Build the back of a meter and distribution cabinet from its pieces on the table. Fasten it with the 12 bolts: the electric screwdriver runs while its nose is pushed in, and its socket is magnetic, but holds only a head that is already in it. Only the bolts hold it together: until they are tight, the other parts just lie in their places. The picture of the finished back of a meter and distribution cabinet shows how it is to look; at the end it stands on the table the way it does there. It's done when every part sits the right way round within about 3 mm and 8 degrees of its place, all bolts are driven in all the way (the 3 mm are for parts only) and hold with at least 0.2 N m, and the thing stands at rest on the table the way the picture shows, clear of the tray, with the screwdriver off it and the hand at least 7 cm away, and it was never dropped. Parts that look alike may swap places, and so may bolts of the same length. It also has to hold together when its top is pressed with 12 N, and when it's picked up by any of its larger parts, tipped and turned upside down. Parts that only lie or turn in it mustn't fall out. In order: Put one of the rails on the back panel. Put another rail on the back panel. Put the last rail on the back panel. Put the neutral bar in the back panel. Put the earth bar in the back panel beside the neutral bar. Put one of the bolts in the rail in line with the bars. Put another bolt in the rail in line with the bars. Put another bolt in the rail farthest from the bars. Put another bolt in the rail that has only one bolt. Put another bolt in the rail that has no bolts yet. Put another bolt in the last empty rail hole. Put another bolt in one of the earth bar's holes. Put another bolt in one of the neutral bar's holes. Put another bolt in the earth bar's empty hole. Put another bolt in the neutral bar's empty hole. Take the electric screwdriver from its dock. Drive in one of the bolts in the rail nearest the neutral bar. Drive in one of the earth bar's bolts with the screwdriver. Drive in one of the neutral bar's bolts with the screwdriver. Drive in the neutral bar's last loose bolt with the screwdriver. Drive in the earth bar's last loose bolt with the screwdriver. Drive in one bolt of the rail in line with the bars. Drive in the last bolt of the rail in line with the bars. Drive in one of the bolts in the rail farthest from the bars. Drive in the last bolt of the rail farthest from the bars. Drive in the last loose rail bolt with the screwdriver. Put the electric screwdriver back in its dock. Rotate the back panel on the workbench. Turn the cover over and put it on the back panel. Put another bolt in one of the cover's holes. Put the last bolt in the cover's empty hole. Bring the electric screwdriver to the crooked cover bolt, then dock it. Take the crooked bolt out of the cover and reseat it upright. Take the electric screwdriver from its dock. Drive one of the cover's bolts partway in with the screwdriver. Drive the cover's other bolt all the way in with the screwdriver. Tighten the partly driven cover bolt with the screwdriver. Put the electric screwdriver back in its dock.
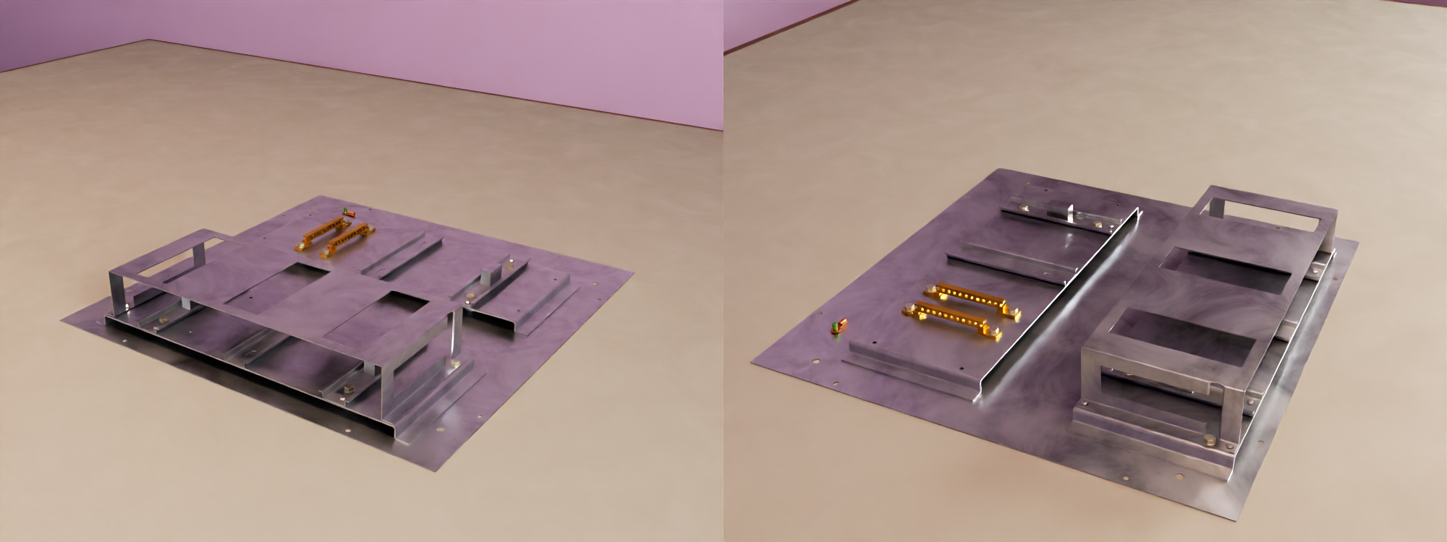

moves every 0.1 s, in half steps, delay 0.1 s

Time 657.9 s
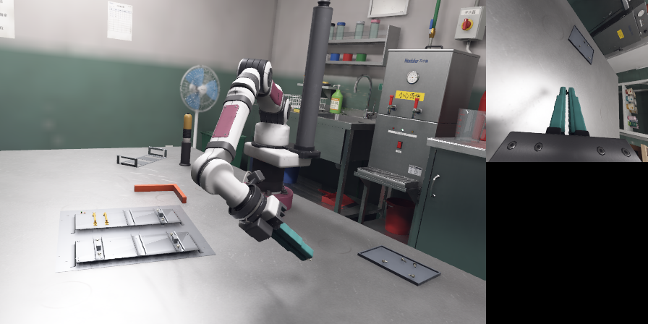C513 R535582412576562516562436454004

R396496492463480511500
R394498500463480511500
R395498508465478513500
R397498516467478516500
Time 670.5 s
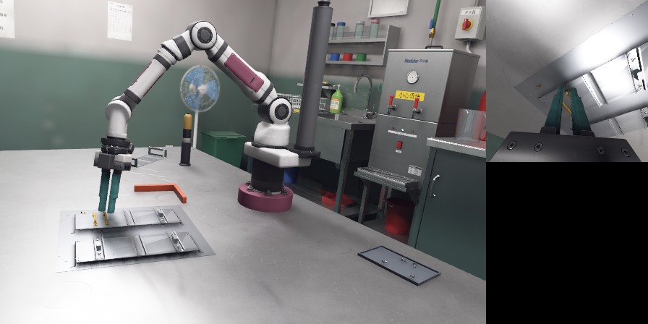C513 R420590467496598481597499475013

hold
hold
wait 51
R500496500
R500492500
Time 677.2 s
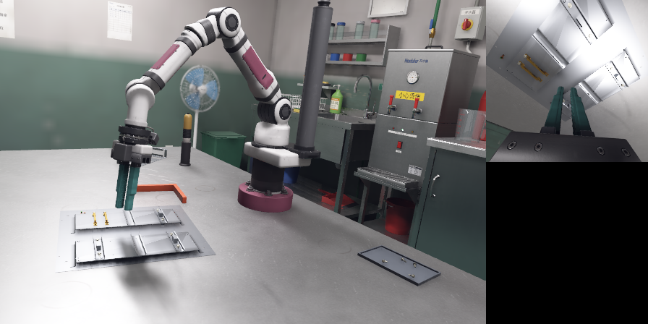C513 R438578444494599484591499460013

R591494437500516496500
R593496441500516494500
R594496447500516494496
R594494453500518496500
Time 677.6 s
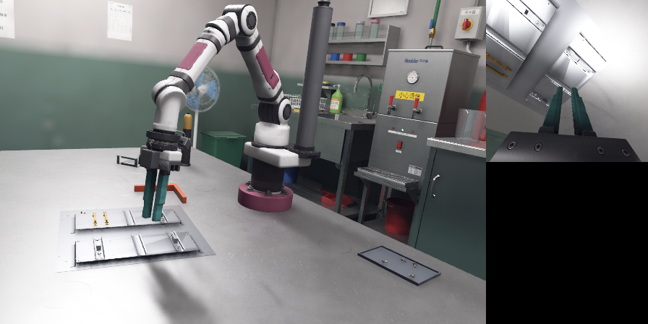C513 R459577429494599487585498447016

R595494459500518496500
R597492461500516494505
R599494465500516494500
R601500469502516494500
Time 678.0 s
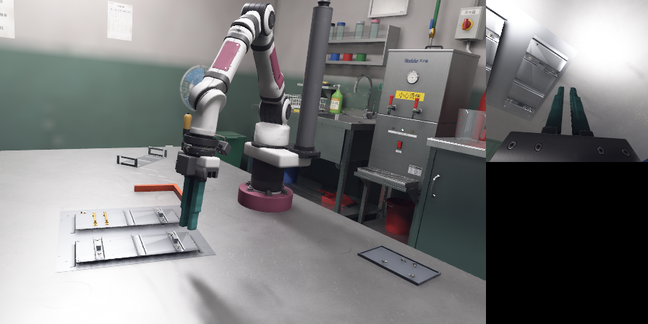C513 R479575420494599489577497436011

R604506474502516494500
R608506478500516496500
R607506486500516496500
R605506496502518494503
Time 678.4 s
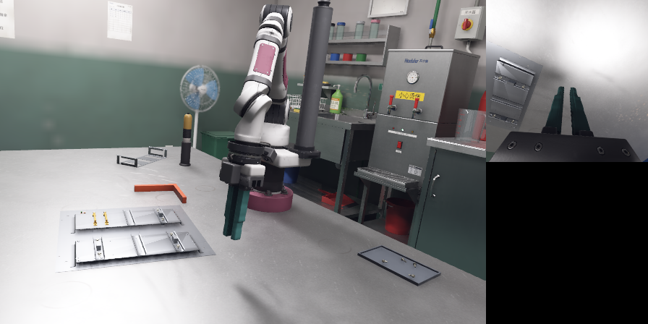C513 R501575414494599491568497427011

R602506502502518494500
R600506505502516494500
R599506511502516494496
R597506517502516494500
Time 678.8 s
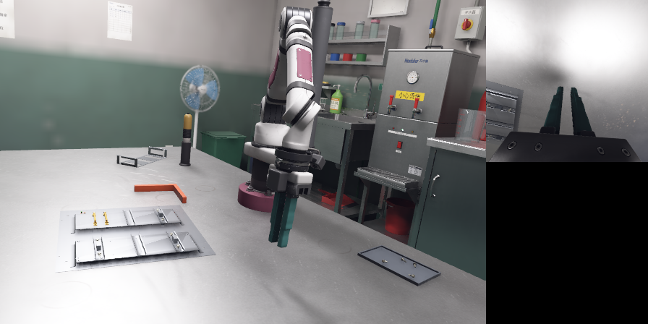C513 R523577414495600493558498419014

R597504521502516494500
R599502523502516494500
R598504527502518494500
R596508535502518494500
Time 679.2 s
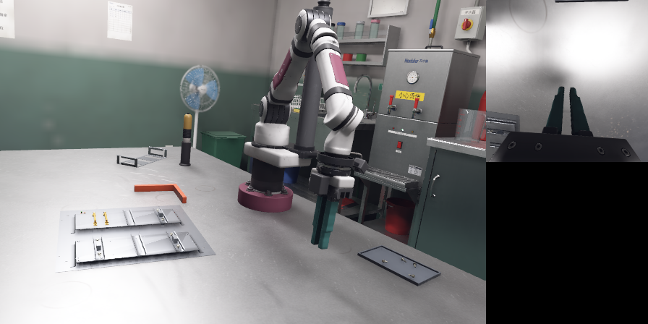C513 R542577418496600495549498413010

R593512539502516496500
R595512541504516496500
R593512545504516494500
R586516551502518494500
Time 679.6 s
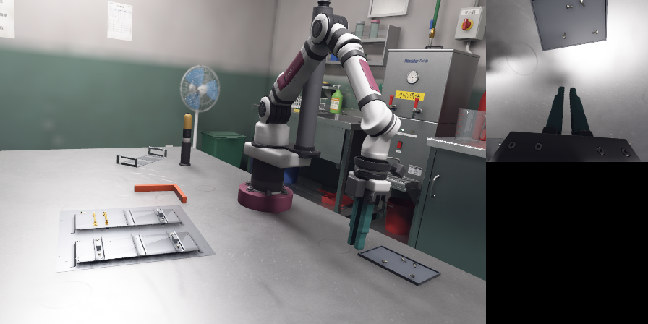C513 R565579426497600497536498407010

R575518550502516494500
R561520543502512494500
R544520531502508496500
R527520518502504498500
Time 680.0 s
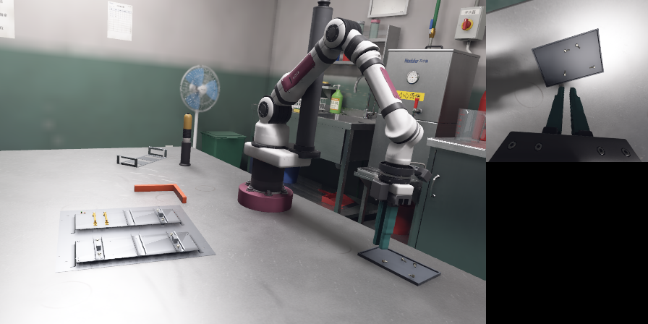C513 R581583437499600498524499403010

R514516507502502498500
R504508502
R500504500
hold
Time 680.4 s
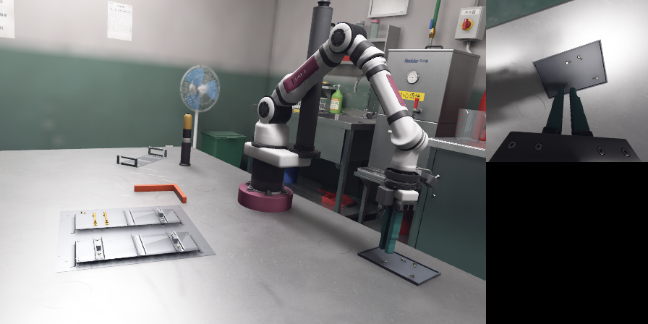C513 R584586439500600500522500403010

hold
hold
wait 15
R500506500
R500512500500496500500
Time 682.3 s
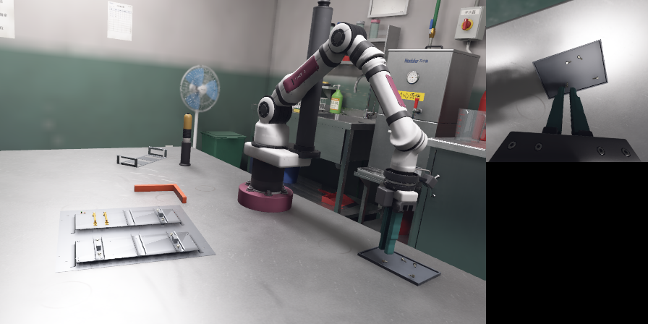C513 R584586439500600500522500403010

R500518500500494500500
R502520500500494500500
R502520500500494498500
R500518500500494498500
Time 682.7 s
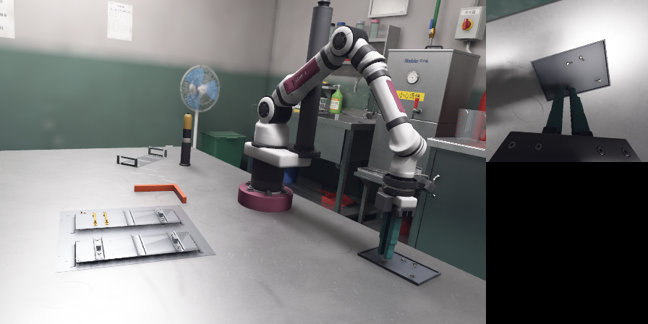C513 R584589439500600500525500403010

R500514500
R500508500
R500504500
hold
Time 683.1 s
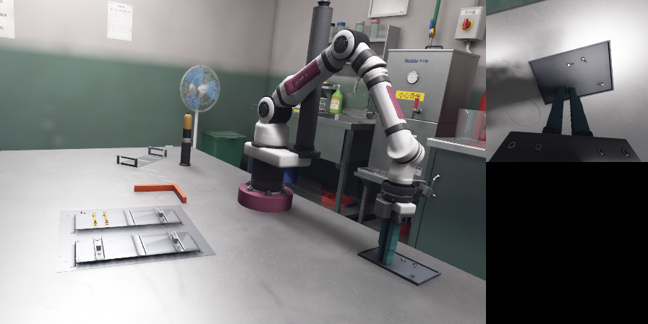C513 R585593439501600500528500404010

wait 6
R500500500500500500497
hold
hold
R500500500500500500497
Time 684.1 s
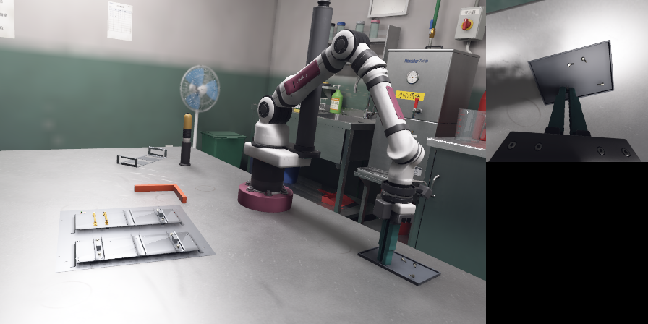C513 R585593439501600500528500404006

hold
hold
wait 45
R500496500
R500488500
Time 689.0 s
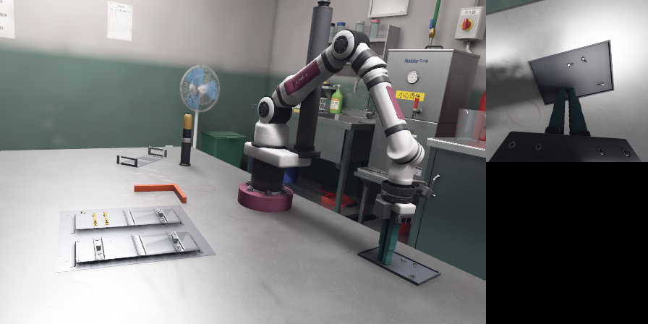C513 R585593439501600500528500404006

R500482500
R492476499
R480472497
R465470491
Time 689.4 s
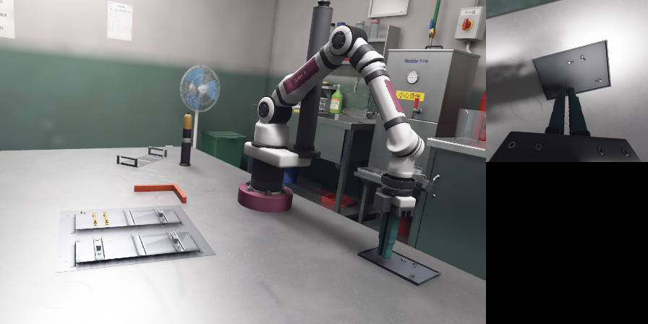C513 R583589439501600500528499404006

R447474484500498500500
R433478479
R424484474500498502500
R418492474
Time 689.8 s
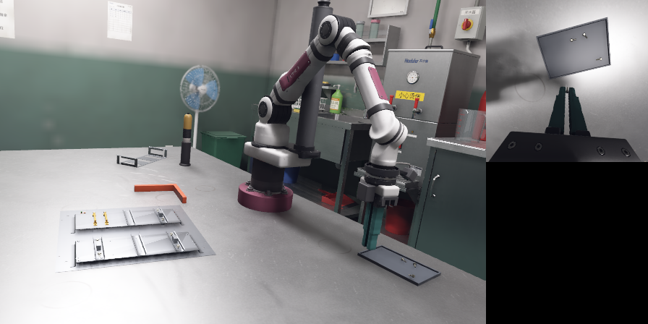C513 R571583435502600500529499404006

R416500476500498502500
R416510476500496502500
R416522474
R424530476500498504500
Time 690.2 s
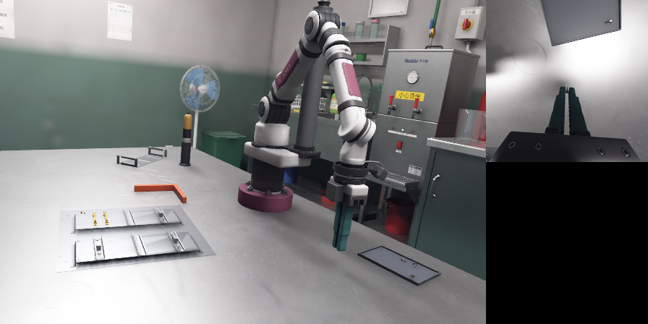C513 R553584430502600500531499405006

R435534483
R453534488
R470528494
R484522497
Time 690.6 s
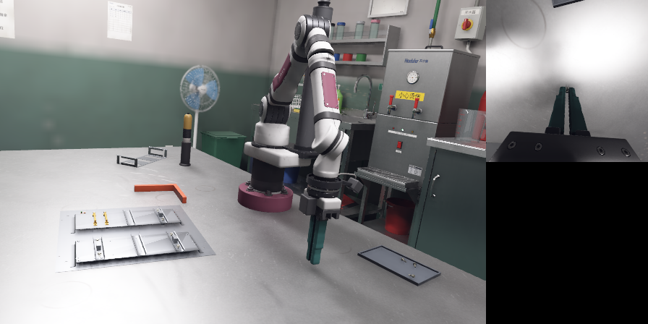C513 R541591426501600500532500405006

R494516500
R500510502
R500504502
R500502502500498500500
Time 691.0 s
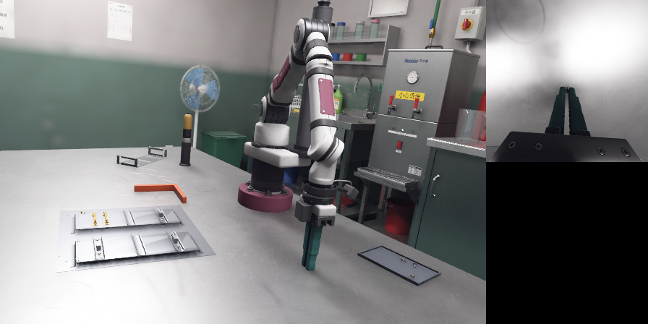C513 R540594426501600500532499405006

hold
hold
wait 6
R500500500500500500506
hold
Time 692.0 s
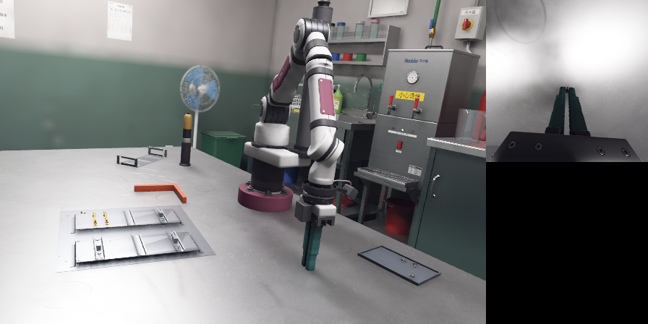C513 R540594426501600500533499406006

hold
hold
R500500500
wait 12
R500496500
R500492500
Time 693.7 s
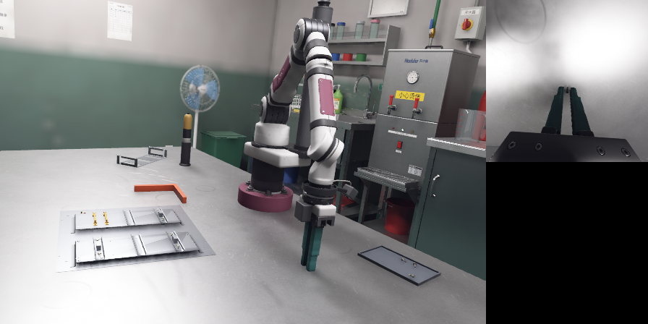C513 R540594427501600500533499406012

R500488500
R498484500502500494500
R496480500505500488500
R494478498510500479500
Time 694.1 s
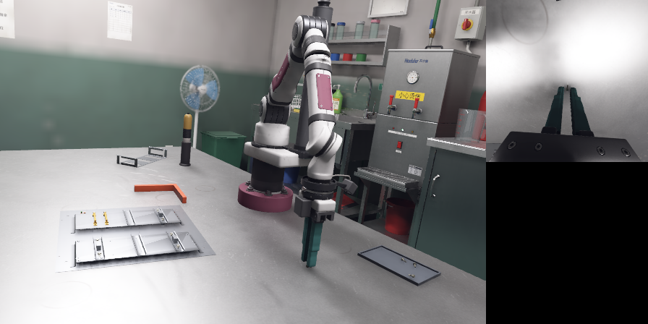C513 R539591427504600501533499406012

R494476498515500465500
R494476498517500455503
R494480498520500447500
R492486497520500441500
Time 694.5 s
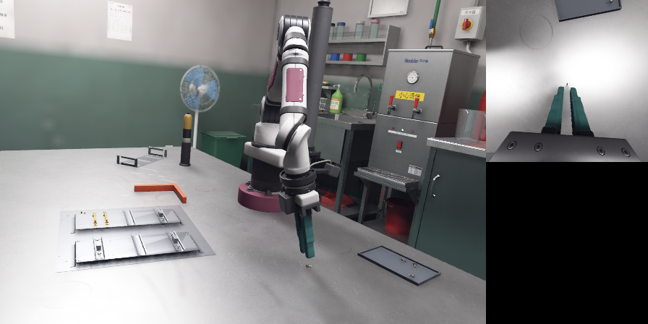C513 R538586426531594511533501405015

R490492497521500439495
R488500497523500438500
R486508499523500440500
R488514499520500443500
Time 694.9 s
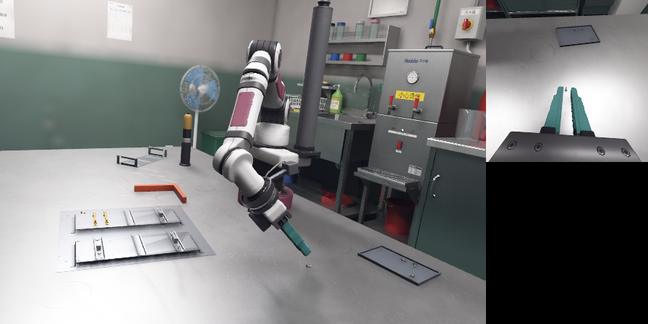C513 R537585425569568525533501406010

R490518499518500451500
R496520502515500465500
R504518504509500481500
R506514504505500490500
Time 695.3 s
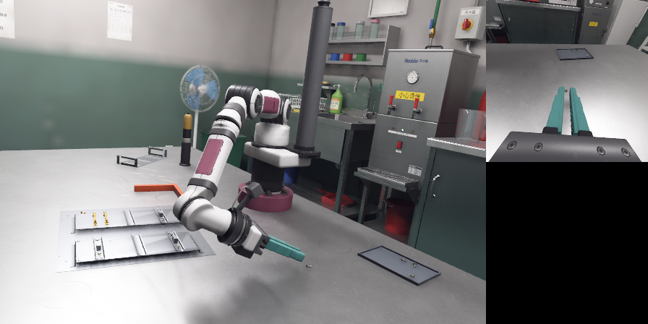C513 R536588425586540531533502406010

R504508502
R500504500
hold
R500502500
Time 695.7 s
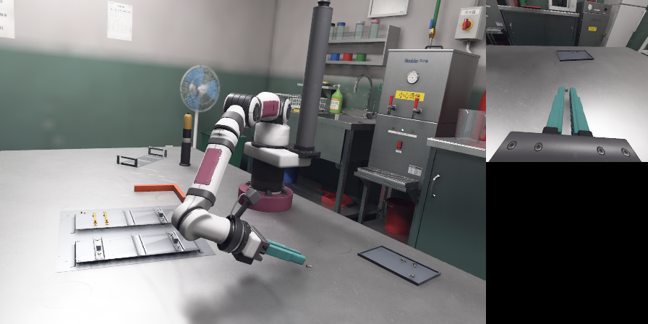C513 R536590425588537531533502406010

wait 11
R502500502
R504504502500502500500
R508506503
R512510505498502500500
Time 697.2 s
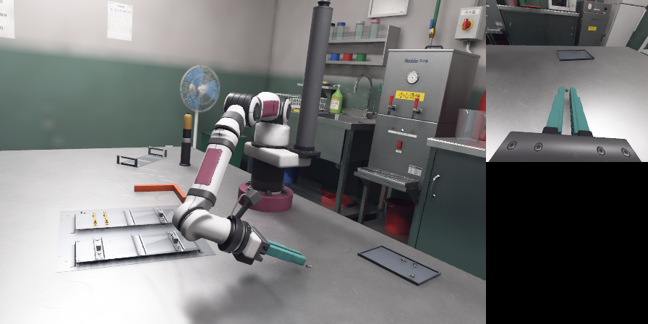C513 R537590426588537531532502405010

R516512505498504500500
R516512505
R512508505500502500500
R510506503
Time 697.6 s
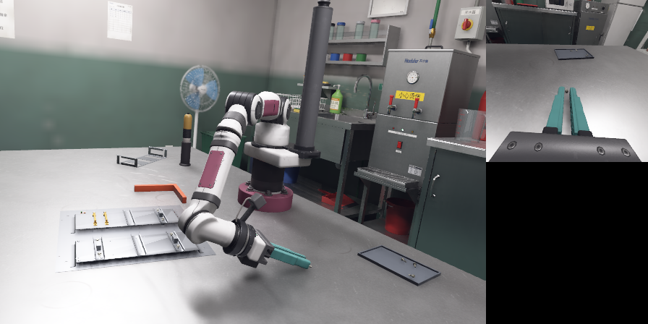C513 R540593427588537529531501405010

hold
R502502500
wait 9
R502500500
R502498500
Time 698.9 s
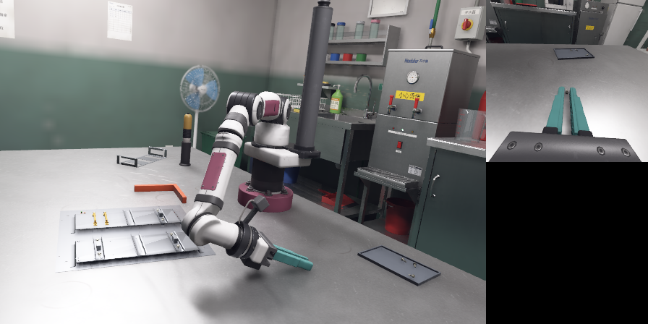C513 R541594427589537528530501405010

R502496500
hold
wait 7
R500500500500500500490
hold
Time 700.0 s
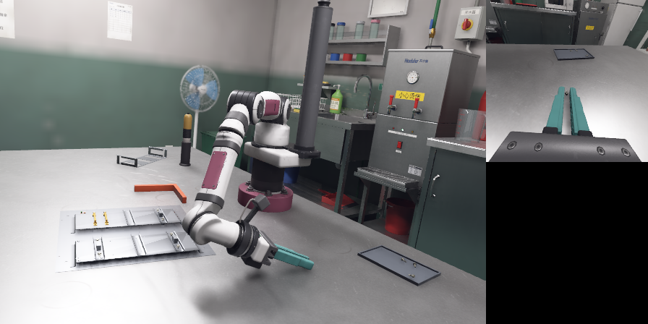C513 R541593427589537528530501405010

hold
hold
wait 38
R500498500
R500494500
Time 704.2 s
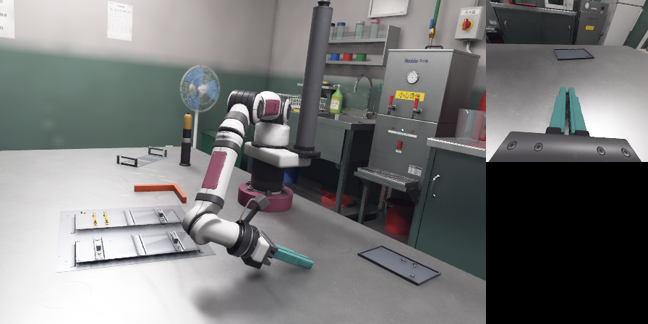C513 R541593427589537528530501405005

R498486500
R494478500
R484472501500502504500
R471472506501504508500
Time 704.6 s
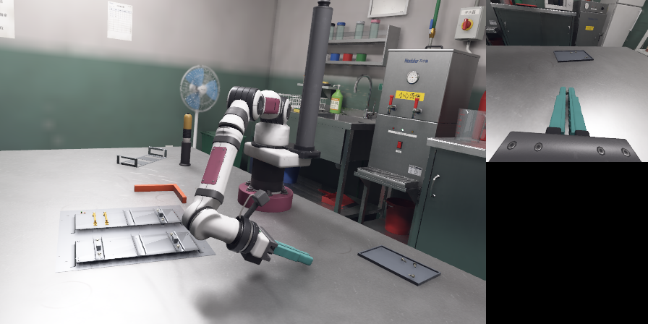C513 R541590427589537528530501405005

R451474508503508516500
R433478509502510522500
R417480512504512528500
R404482517503514534500
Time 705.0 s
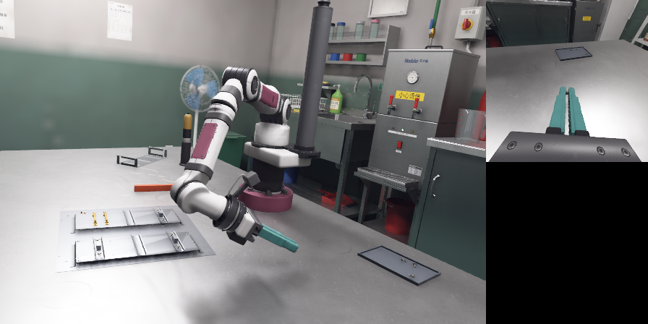C513 R531585429585547523523505403005

R398486521503516536500
R396488522505516536500
R394490522505516538500
R392492520505516538500
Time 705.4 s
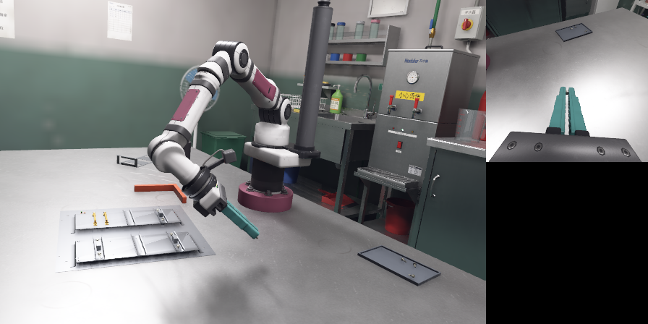C513 R512581432575564515511511401005

R392492518505516538500
R394494518505516538500
R396494520503516538500
R398494521503516538500
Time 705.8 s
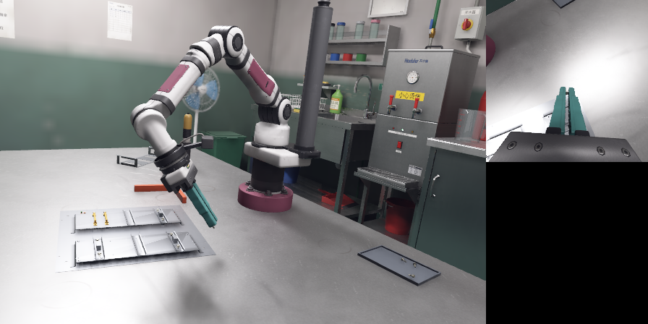C513 R485579437554584509492515401005

R398494521505516538500
R396498518505516540500
R395500516503518540500
R391500516503518538500
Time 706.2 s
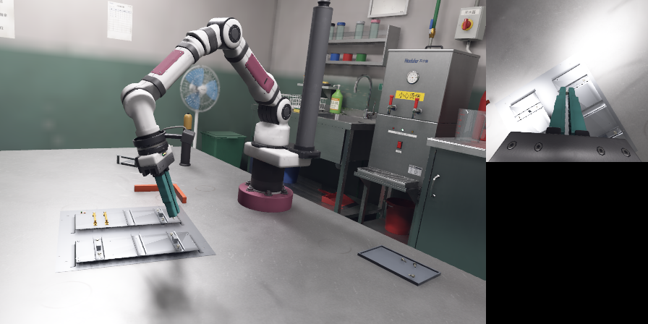C513 R463578442530595506476514404005

R390502518503516538500
R394504522505516540500
R398506521503516538500
R400512517503516536500
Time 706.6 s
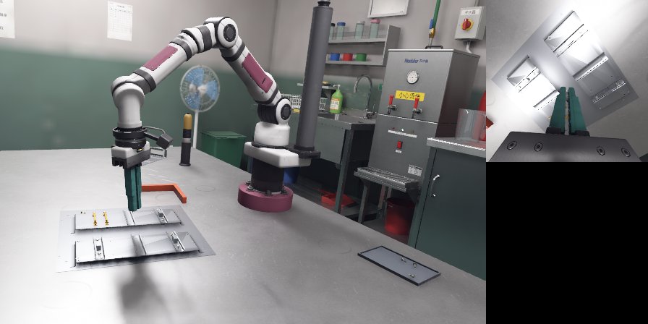C513 R440578447504600507461508408005

R417520512502514530500
R441526510502508522500
R466530505501504514500
R482528501499502508500
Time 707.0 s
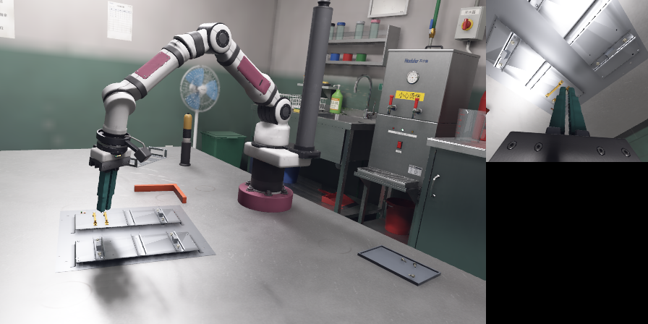C513 R423581450484598509451501413005

R492520499
R498512500
R500506500
hold
